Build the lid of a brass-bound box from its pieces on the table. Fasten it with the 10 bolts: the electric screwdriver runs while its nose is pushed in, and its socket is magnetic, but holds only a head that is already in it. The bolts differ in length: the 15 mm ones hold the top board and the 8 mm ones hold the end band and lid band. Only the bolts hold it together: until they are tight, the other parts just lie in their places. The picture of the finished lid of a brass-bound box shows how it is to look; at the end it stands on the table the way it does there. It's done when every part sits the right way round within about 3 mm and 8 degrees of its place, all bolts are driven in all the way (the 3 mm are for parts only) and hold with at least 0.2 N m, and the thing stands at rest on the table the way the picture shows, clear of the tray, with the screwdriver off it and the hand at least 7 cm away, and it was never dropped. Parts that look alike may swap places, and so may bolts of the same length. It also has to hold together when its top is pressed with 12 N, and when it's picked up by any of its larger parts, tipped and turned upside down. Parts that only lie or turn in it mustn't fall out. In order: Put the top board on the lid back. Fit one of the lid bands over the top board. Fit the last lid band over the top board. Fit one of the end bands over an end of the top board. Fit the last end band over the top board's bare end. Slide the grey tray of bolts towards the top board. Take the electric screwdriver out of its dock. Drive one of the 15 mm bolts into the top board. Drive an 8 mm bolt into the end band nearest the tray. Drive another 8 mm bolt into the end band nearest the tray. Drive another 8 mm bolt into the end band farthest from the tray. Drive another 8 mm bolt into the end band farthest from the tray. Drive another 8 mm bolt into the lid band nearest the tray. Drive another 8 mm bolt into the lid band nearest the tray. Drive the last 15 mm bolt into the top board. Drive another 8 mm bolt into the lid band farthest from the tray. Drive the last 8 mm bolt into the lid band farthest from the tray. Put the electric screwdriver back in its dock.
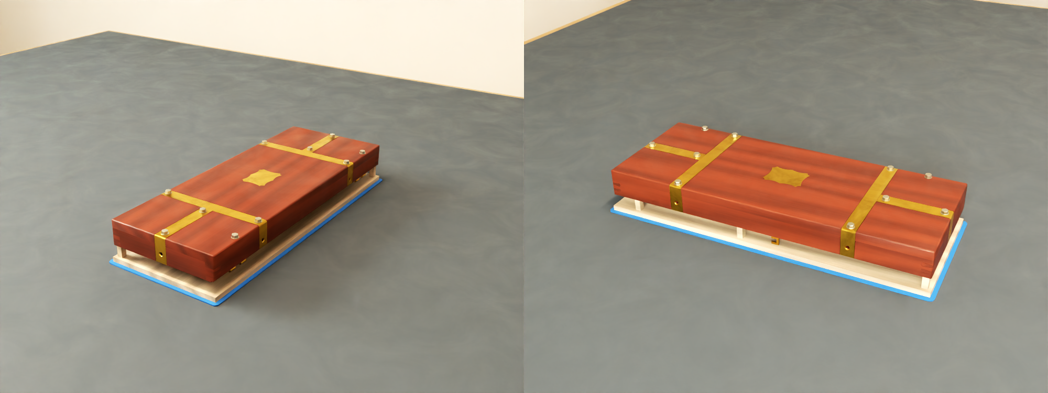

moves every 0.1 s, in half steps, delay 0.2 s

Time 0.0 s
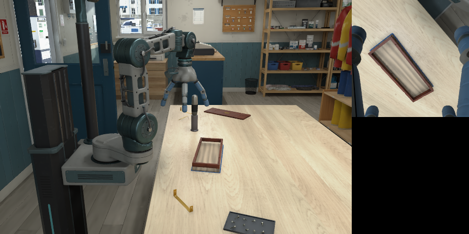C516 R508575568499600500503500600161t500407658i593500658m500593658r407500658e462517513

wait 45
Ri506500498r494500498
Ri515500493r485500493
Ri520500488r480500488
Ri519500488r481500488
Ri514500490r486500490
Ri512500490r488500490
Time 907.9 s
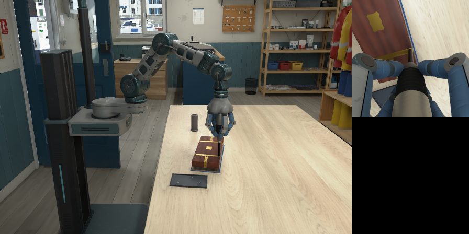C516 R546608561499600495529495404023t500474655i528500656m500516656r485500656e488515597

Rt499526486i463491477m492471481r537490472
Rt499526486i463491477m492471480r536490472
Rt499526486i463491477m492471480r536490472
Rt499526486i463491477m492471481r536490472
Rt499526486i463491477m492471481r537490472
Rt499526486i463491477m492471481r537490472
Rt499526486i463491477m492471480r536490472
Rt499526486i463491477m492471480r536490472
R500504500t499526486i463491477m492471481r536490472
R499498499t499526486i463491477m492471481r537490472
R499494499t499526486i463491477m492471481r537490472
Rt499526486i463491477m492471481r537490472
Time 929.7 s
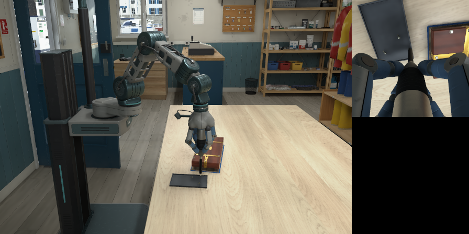C516 R525614536506600500589495546023t500474655i528500656m500516656r485500656e474513577

Rt499526486i464491477m491471480r537490470
Rt499526486i464491478m491471480r537490471
Rt499526486i464491478m491471480r537490471
R496498493506508497500t499526486i464491477m491471480r537490470
R487500480517524492500t499526486i464491477m491471480r537490470
R474502467527538488500t499526485i464491477m491471480r537490470
R469504461533544486500t499526485i464491477m491471480r537490470
R464508465536548483500t499526486i464491477m491471480r537490471
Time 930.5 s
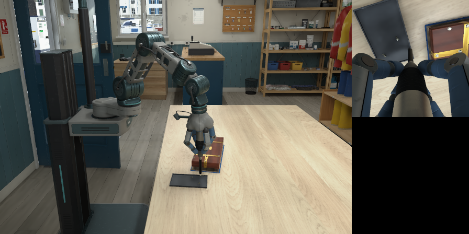C516 R523615532511599510594487530023t500474655i528500656m500516656r485500656e471515570

R460512466537550482500t499526486i464491477m491471480r537490471
R457514469537550482500t499526486i464491478m491471480r537490471
R456514473536548483500t499526486i464491477m491471480r537490470
R455516479535548481500t499526486i464491477m491471480r537490470
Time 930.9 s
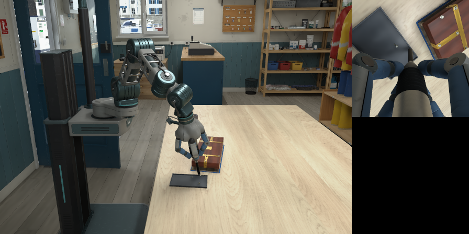C516 R516617526529592528596473491023t500474655i528500656m500516656r485500656e461521555

R455518484535548481500t499526486i464491477m491471480r537490471
R457520489537550482500t499526486i464491477m491471480r537490471
R456524494537550482500t499526486i464491477m491471480r537490471
R455524501536548483500t499526486i464491477m491471480r537490471
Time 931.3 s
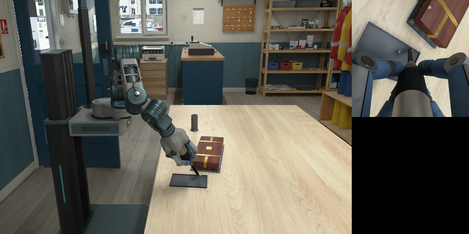C516 R508621522551579535582469451023t500474655i528500656m500516656r485500656e449526543

R456522505536548483500t499526486i464491477m491471480r537490471
R459522508536548483500t499526486i464491477m491471480r537490471
R460526513536548483500t499526486i464491477m491471480r537490471
R463526518536548483500t499526486i464491477m491471480r537490471
